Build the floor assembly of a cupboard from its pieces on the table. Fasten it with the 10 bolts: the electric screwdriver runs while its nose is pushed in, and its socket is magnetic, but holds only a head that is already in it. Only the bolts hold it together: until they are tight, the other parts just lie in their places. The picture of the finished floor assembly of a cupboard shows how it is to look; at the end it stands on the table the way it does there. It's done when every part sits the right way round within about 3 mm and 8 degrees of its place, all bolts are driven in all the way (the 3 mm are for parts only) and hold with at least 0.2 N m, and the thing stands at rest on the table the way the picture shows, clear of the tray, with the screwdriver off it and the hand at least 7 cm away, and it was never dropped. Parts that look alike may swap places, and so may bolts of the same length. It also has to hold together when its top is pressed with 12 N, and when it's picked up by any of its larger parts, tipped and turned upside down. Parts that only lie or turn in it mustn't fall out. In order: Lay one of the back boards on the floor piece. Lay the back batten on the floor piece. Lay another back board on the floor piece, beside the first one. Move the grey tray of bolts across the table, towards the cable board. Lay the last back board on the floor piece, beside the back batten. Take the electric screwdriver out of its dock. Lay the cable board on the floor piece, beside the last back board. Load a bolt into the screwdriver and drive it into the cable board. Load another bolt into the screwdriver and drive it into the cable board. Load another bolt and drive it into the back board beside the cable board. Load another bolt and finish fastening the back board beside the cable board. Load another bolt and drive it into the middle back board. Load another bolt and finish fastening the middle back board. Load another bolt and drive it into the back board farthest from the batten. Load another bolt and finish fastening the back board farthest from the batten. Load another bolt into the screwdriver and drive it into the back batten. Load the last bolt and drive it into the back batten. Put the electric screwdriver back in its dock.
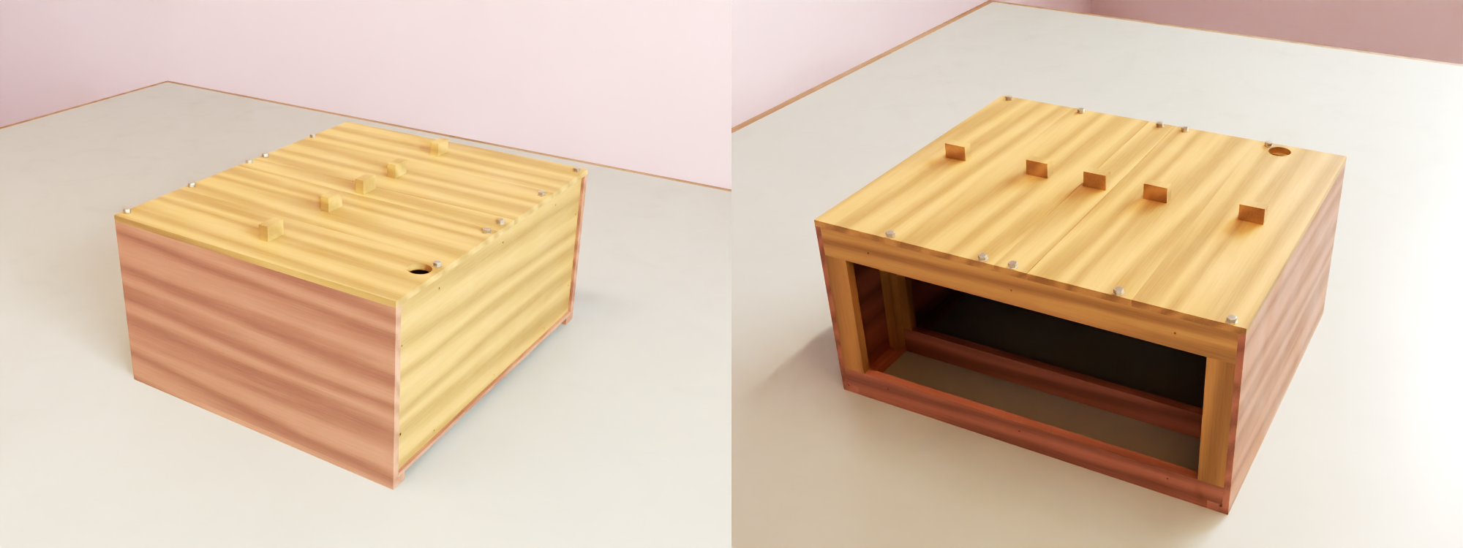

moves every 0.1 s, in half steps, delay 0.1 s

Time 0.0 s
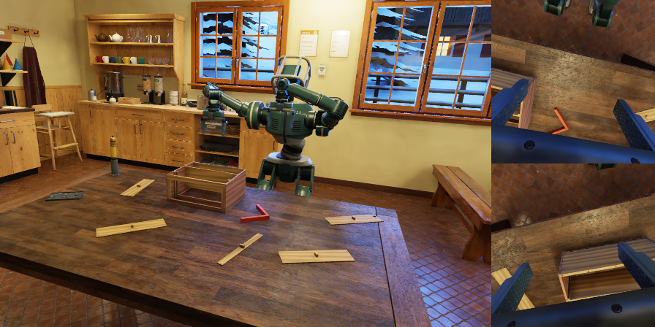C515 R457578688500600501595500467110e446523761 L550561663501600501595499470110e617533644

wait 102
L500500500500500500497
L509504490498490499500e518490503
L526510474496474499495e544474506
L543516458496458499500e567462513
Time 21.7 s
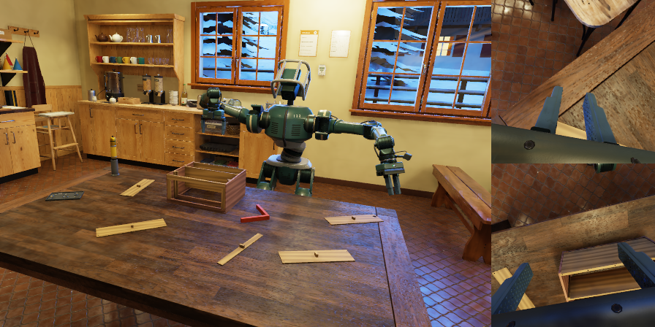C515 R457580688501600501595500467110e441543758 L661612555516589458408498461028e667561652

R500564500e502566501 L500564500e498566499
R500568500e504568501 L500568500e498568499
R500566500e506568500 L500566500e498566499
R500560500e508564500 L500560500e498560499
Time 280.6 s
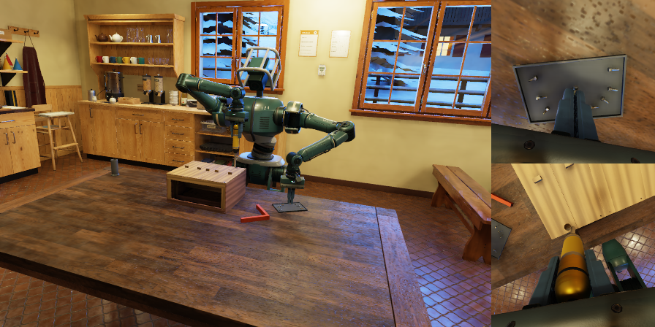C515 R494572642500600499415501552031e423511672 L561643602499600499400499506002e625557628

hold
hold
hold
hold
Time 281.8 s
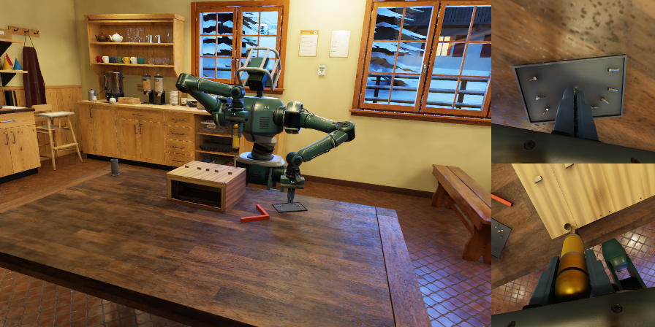C515 R494572642500600499415501552031e423511672 L561643602499600499400499506002e625557628

hold
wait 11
R496498501502500499500 L498498501502504501500
R485500500502500492500 L489488503503514505500
R473500499503500482500 L476476504505528512500
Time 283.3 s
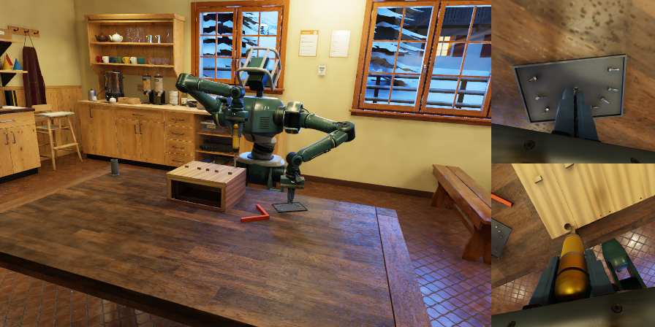C515 R494572642501600499415502552031e421512674 L561643602498600500400498508002e625557628

R461502497504500472500 L462462504507544521500
R453504497506500466500 L453454505507558527500
R449508496506500464500 L446448505505566533500
R449512496506500464500 L443446504502570536500e499488498
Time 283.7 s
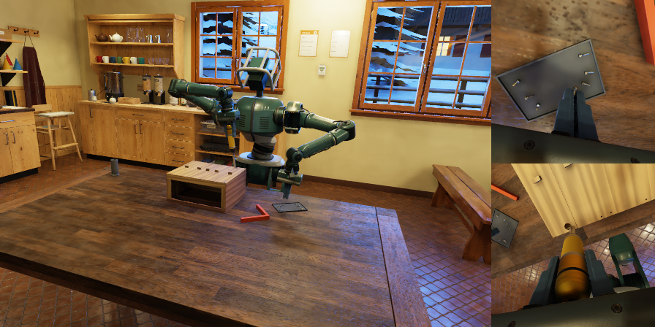C515 R485572641523597501417519552031e405524683 L552635603483598508411482542002e626556629

R457514496506500471500 L439444501499570539500
R468510497505500476500 L437444501494570542500
R482504499504500487500 L436448505491568545500
R489496501502498494500 L436448505487566546500
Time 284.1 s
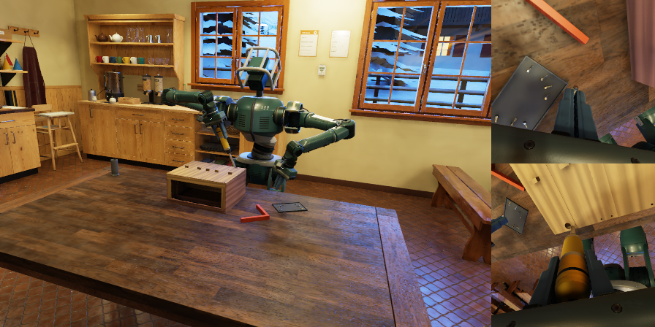C515 R476575640543590504423535553031e397533692 L538622604462591520451463579002e624555628

R496486501 L435448502482564547500
R500474500501500498500 L434446498479562550500
R503460497 L432446497477558552500
R507454490496502501500 L432448497475554551500
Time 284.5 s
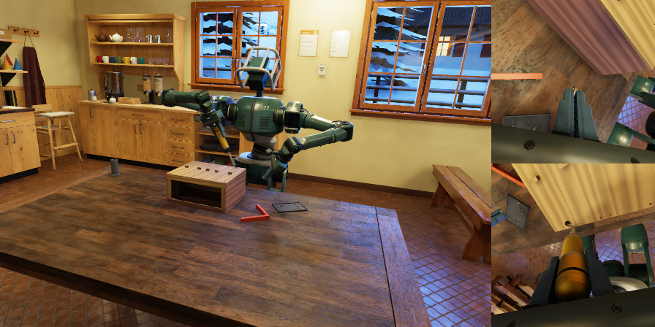C515 R475571640545589505423536553031e398532692 L525610605444577531506467594002e620559625

R521452471489502501500e517468484 L436454498474546549500
R532454453485504502500 L446460501475538543500
R537456444482504503500 L462472502480526532500
R537456442480504503500 L476482504488516521500
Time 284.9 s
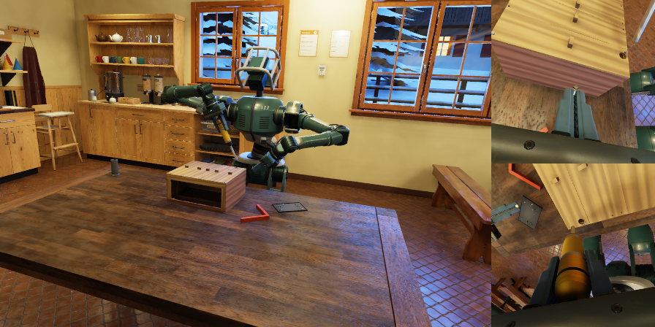C515 R480561633543590497424539552031e403525686 L513601605432563538543492590002e615563622

R536458442480504503500 L489492503495508511500
R536460442480506503500
R534464447482504503500 L500500500
R529476458485502502500
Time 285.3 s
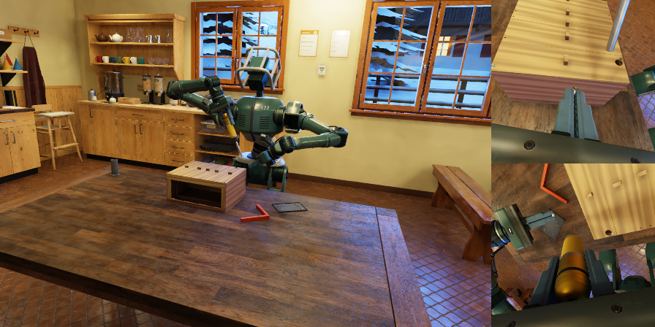C515 R488553621540590483424543548031e410519679 L511599606430559539548498588002e614564622

R520496473492502500500
R512510487496502499500
R505510495
hold
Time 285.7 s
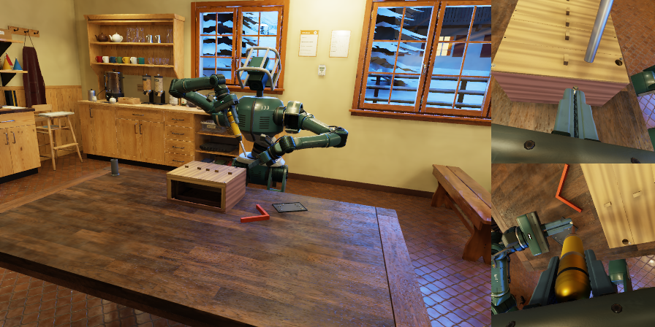C515 R492552616540589478424546547031e413519677 L511599606430559539548498588002e614564622

hold
hold
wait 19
R502504499
R508516494
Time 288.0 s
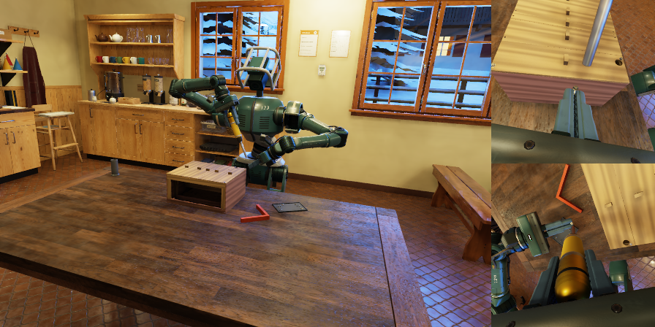C515 R492553615540589478424546547031e413519677 L511599606430559539548498588002e614564622

R513524489
R514524487
R511518491
R505512495
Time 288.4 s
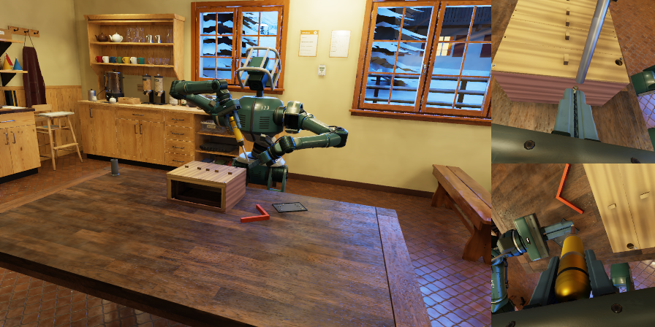C515 R495558613540589478424545547031e414520674 L511599606430559539548498588002e614564622

R501506498495490503500
R500502500488472507500
R500500500481458509500
R498500499478454510500
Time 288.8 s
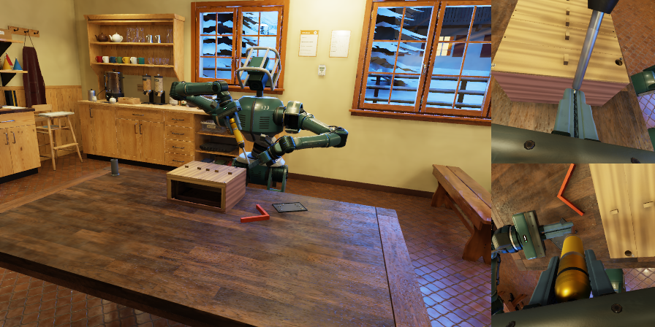C515 R495559613540589478416545529031e414522673 L511599606430559539548498588002e614564622

R498498499478454510500
R498498499478454510500e500506500
R498498499478454510500 Le501492498
R500496500478454510500
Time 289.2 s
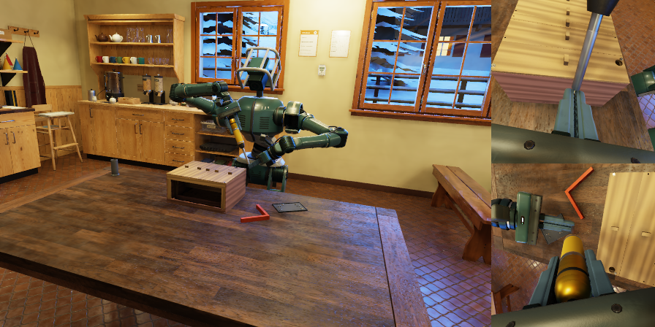C515 R495559614540589478409539492031e414524673 L511599606430559539547498588002e614563622

R500496500478456510500
R500498500478454510500
R498498499478454510500
R498498499478454510500 L500500500
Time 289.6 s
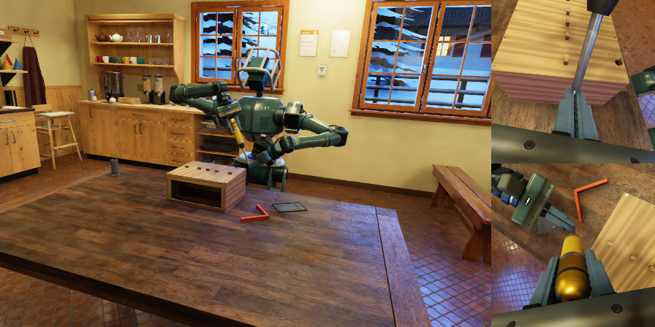C515 R495560615541589478415528456031e413526672 L511599606430559539547498588002e615563622

R498498499483464508500
hold
R500498500498496501500
R499496502
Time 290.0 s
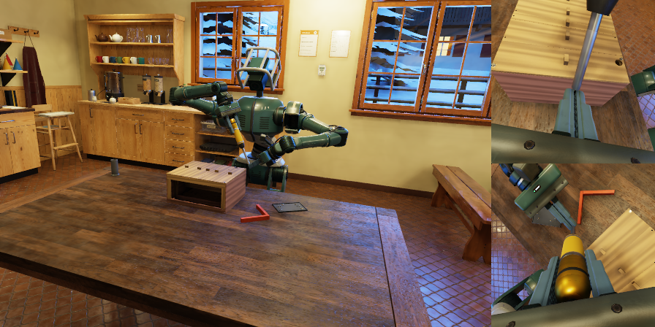C515 R495560615541589478422521441031e413528671 L511599606430559539548498588001e614563622

hold
hold
hold
R500496500
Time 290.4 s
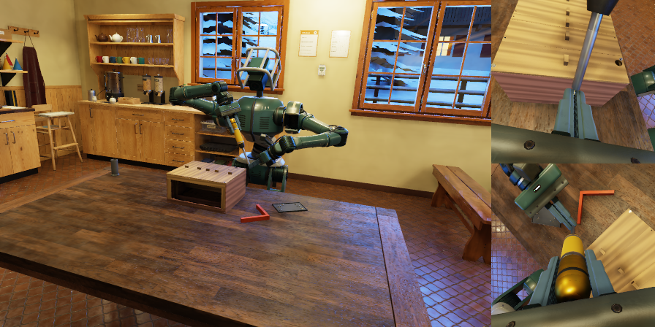C515 R495560615541589478422521441031e413528671 L511599606430559539548498588002e614563622

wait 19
L500502500500500500514
L500502500500500500508
hold
hold
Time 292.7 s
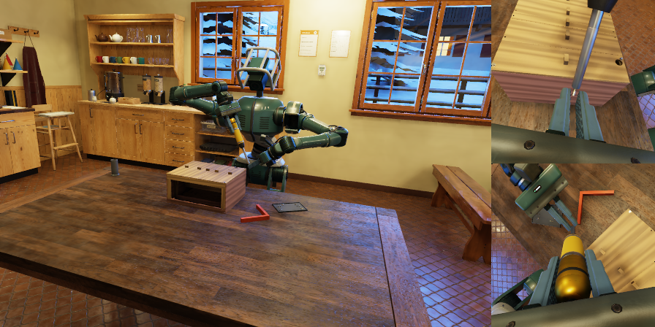C515 R495559615541589478422521441031e413527671 L511599606430559539548498588010e614563622

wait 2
R499498502
R498494501
R495488503
R493480504
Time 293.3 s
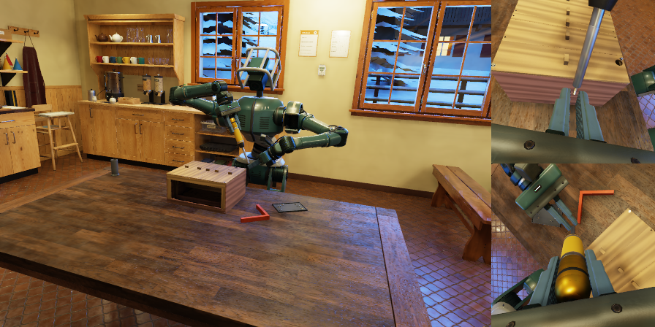C515 R495558616541589478422521441031e413527672 L511599606430559539548498588010e614563622

R489476509500500500500 L502500501
R486484521503500505500 L504500499
R482494534505500510500 L509500496501498496500
R479498546508500515500 L518502495510488486500
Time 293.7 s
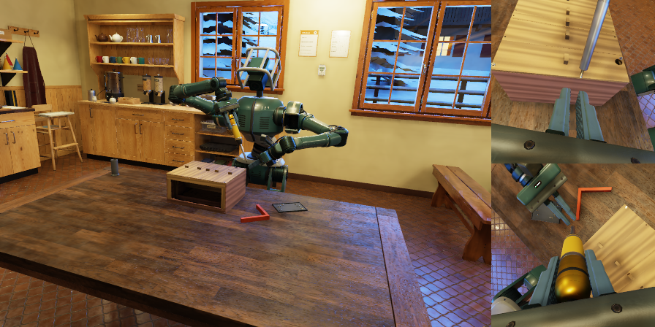C515 R492556620537591480422519441031e412525674 L511599605430560539547497588010e615563622

R472500552510500517500 L526504495521474477500
R471502558511500520500 L535502493531460465500
R472502563511500520500 L543502489537450459500
R472502561511500520500 L547504489539444457500
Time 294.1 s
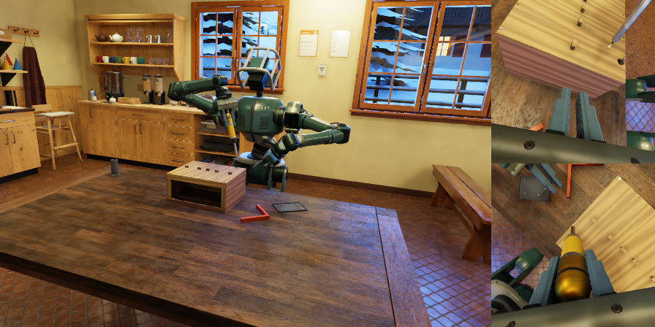C515 R486556632524596487419512442031e410521678 L518600603435568534519470594010e618558623

R472504561511500520500e496478520 L549508489537440457500
R471506558510500522500 L545514488537436457500
R473508559511500520500 L540520491535434458500
R475508551512500518500 L536526492532432461500
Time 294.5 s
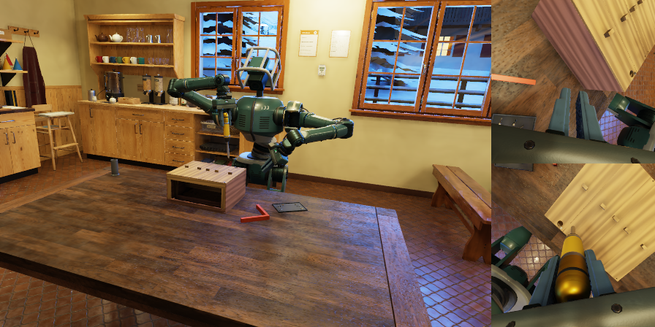C515 R480558644509599495418504443031e409518682 L527603600444579526464449578010e622553626

R482510543510500515500 L531528492529432463500
R490516526505500510500 L529530492529430465500
R497520512 L529534492526426466504e500482500
R499512502 L527538493524424467500
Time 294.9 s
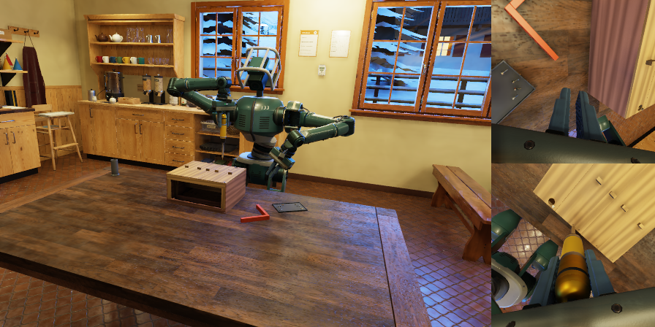C515 R478562650501600499418501443031e408517683 L534610598455587517420452536014e623550627

L525542493521424469497
L524546495518422472500
L523544494514422473500
L522544496512420474500
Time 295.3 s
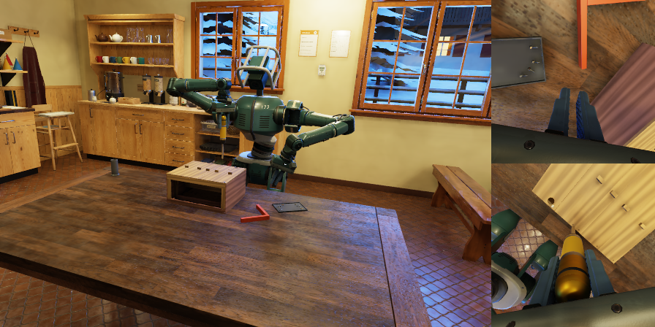C515 R478562650501600499418501443031e408517683 L540620596467594507407469480011e622549626

R500498500499500502500 L520544495510420478500e488494492
L523544494508418479500
L523544492506416481504
L521546493502416484500
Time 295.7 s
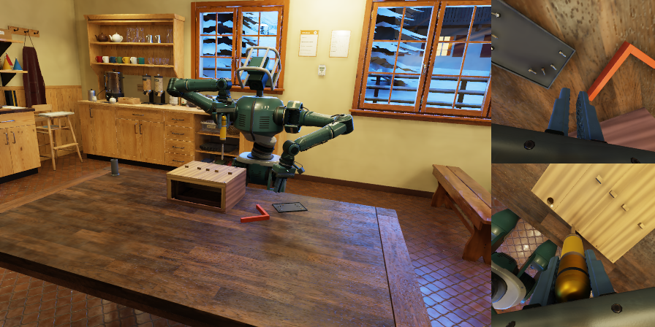C515 R478562650500600499418500443031e409517683 L545630595481598497432485428011e620549624

L519546493500418485500
L518546495497424489500
L516544496495434490500e482512489
L511538497497458495500
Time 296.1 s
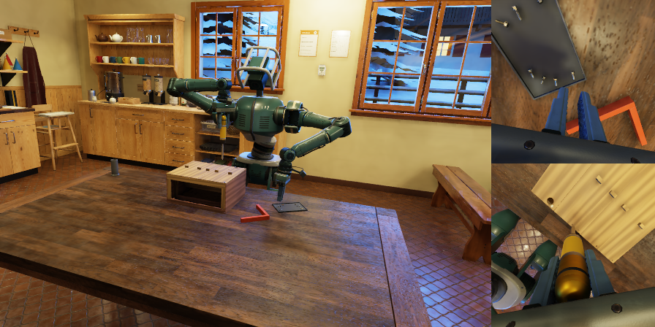C515 R478562650500600499418500443031e409517683 L550639594494599489479488403015e616552622

L505530497499480498500
L502516501500494500503
hold
L500500500500500500495
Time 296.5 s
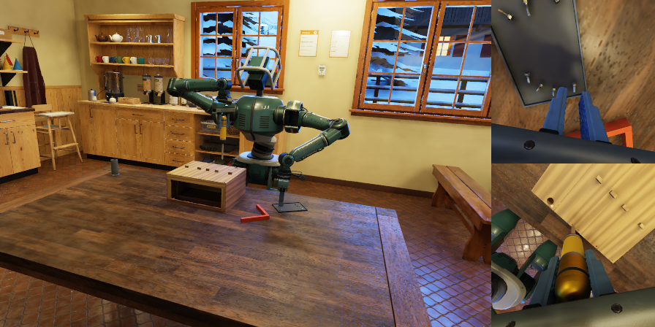C515 R478562650500600499418500443031e408517683 L551643594496599488487487402018e615553621

hold
hold
hold
hold
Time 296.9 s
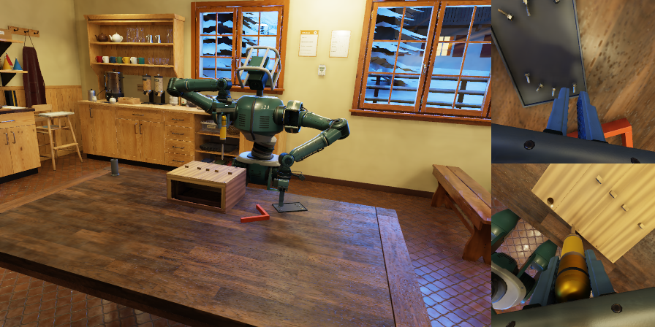C515 R478562650501600499418500443031e408517683 L551643594496599488487487402012e615553621

hold
hold
hold
hold
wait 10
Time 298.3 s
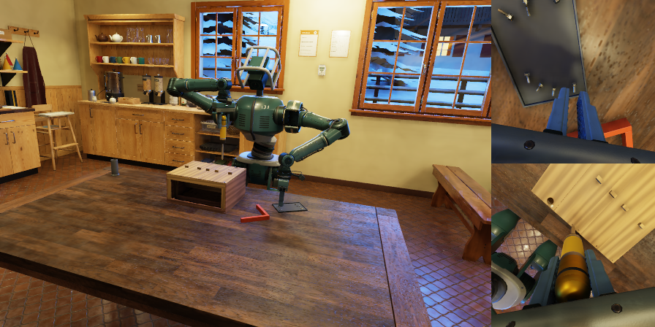C515 R478562650501600499418500443031e408517683 L551643594496599488487487402012e615553621

hold
hold
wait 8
R499502502 L500502500
R499510502 L501512498498502499500
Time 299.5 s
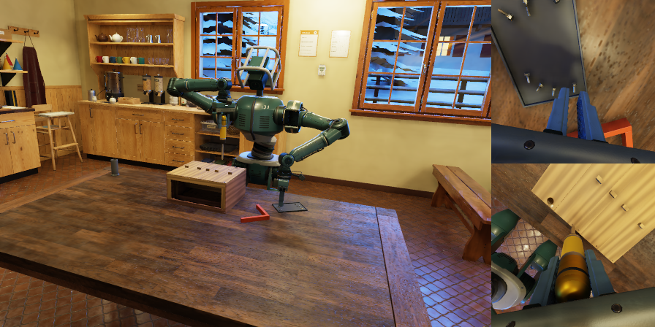C515 R478562650500600499418500443031e408517683 L551643594496599488487487402012e615554621

R500520500 L499520498498504499500
R500524500 L498520499
R502520501 L498516499
R501512502 L500514500
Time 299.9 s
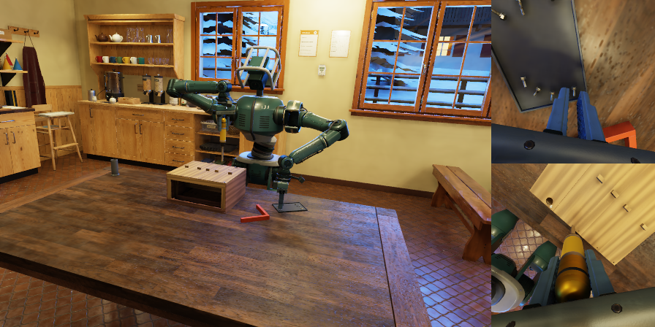C515 R478567651500600499418500443031e408519682 L550647593496599487485487402012e614555620

R499508502 L502512501
R500506500
R500504500
hold
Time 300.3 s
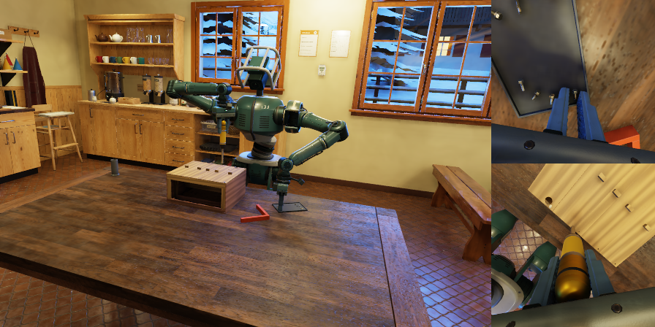C515 R478569651500600499418500443031e408520682 L550649593496599487485486402012e613556620

L500502500502500499494
hold
L500504500500500500500
hold
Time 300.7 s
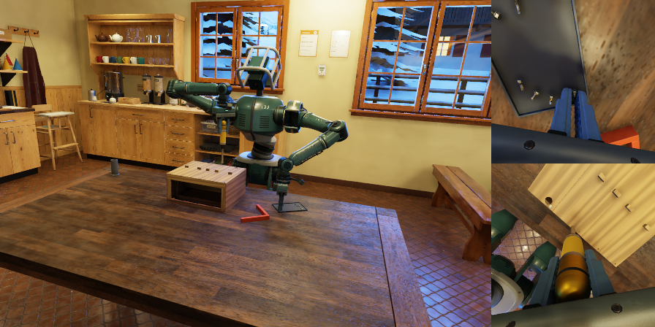C515 R478569651500600499418500443031e408520682 L550648593496599488486487402006e613556620

hold
L501504502502500501497
L501504502502500501505
hold
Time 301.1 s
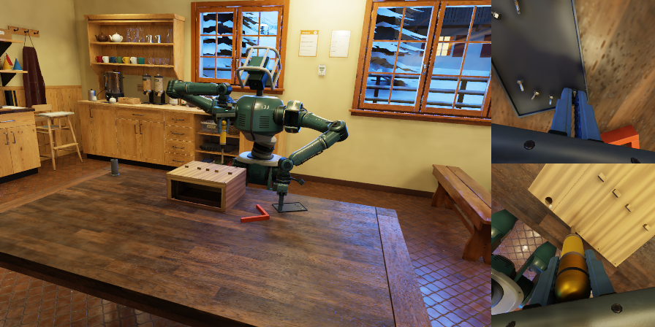C515 R478569651500600499418500443031e408520682 L550649593495599487486487402006e614556620

L502504501501500498500
hold
hold
hold
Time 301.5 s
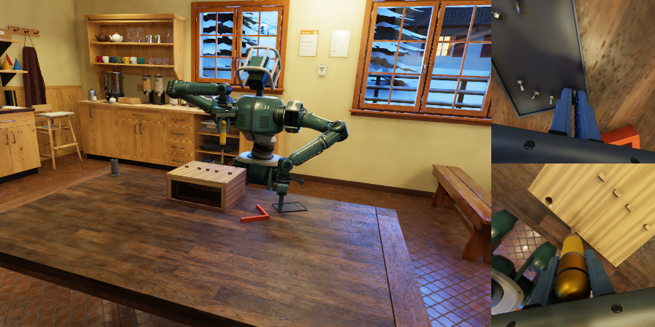C515 R478569651500600499418500443031e408520682 L550649593496599487485487402006e613556620

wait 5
L502502501
R500500500 L502494501500502500500
L504490501500508500500
R502500499 L507490504500520500500
R504500499 L512496510502534499500
R504500501 L515498513502546499500
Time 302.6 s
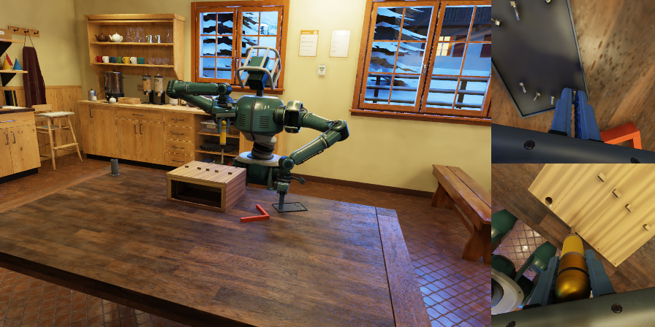C515 R478569651500600499418500443031e408520681 L551647594495599488475487404006e616555621

R499498504 L519500514502552501500e518488511
R497498503501500498500 L521500514500556500500
R496498499 L519500514500556500500
R497500495 L519500514500556500500
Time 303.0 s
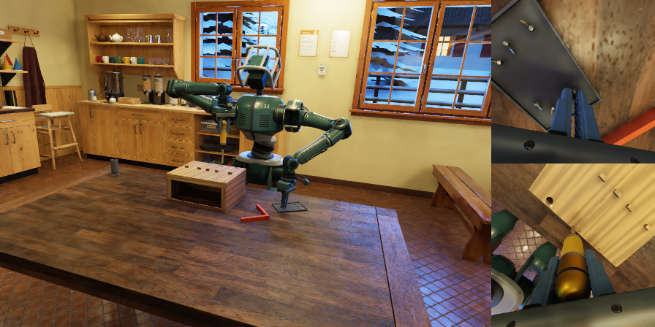C515 R478569651501600499418500443031e407519682 L555647596491599491440488421006e620553624

R500500494 L516500511499550502500
R503500497 L512502508499540502500
R504502499 L509504507500528500500
R501502502 L505506504500514500500
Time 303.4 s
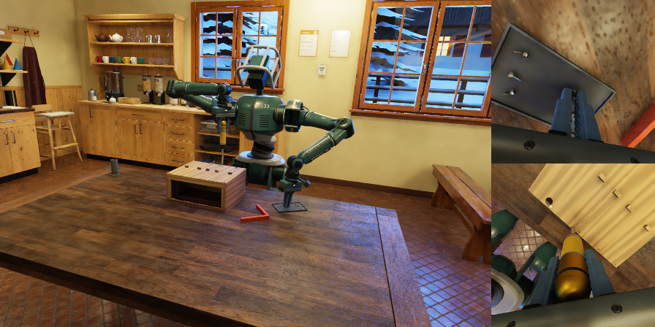C515 R478569650501600500418501443031e408519681 L557647598488599495418487445006e623553626

L502508501500506500514
L500506500500502500506
hold
hold
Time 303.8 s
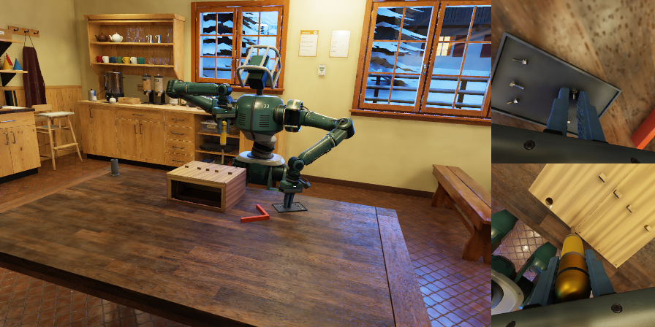C515 R478569651501600499418500443031e407520681 L558648599488599495415487448012e622553626

L500500500
hold
L500498500
L500488500500498500500
L498480499501494498500
L498480501504486495500
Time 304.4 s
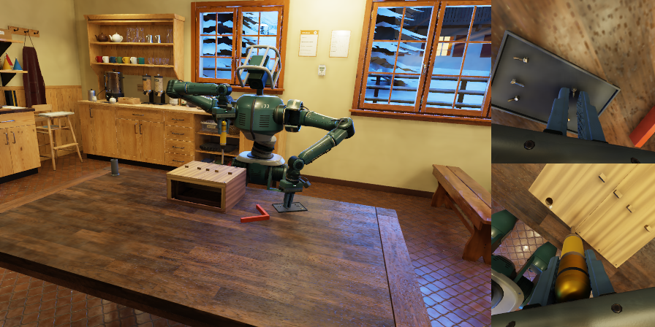C515 R478569651501600499418500443031e408520681 L558646599488599495416488447012e623553626

L495486503505478491500e483488487
Re501504502 L495490505506472487500
L495492505506472487500e476494483
L496494505503480490500
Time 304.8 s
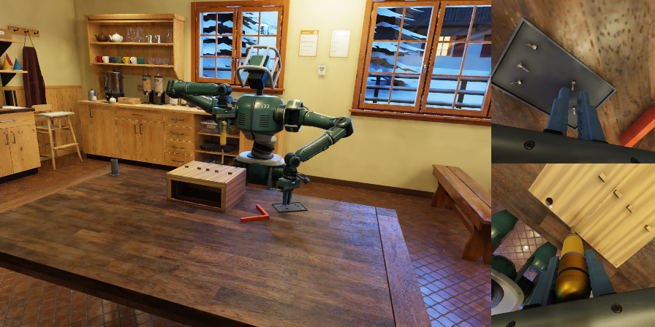C515 R478570651501600499418500443031e408520682 L557644600497600498427496432012e619552624

L498496501502488494500
L499502502501494496500
R500498500
hold
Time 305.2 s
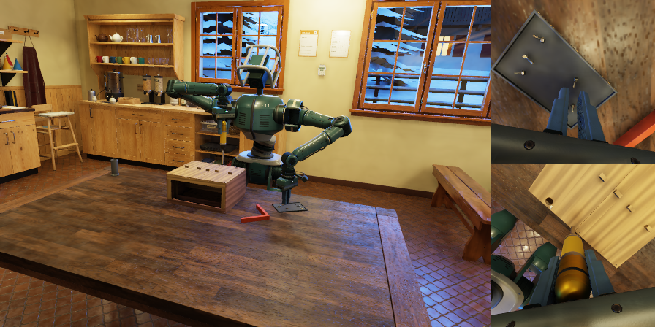C515 R478569651501600499418500443031e407519681 L557643600500600498431499428012e617551622

hold
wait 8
L500502500500500500503
L500506500
R500500500 L500510500500500500496
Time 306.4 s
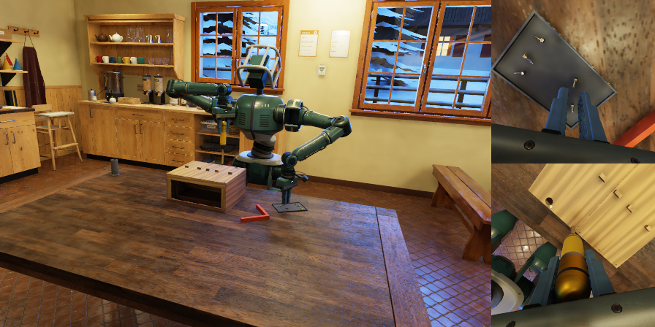C515 R478569651501600499418500443031e407519681 L557644600500600498431499428015e617551622

L500512500
R500500500 L500512500
R500500500 L500512500
R500502500 L500512500
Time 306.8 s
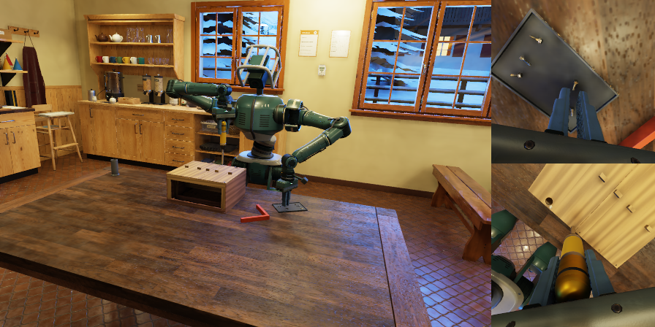C515 R478570650501600499418500443031e407519681 L557646600500600498431499428011e617552622

R500502500 L501512498
R499502502 L501510498
L500510500
R498500501 L502510501
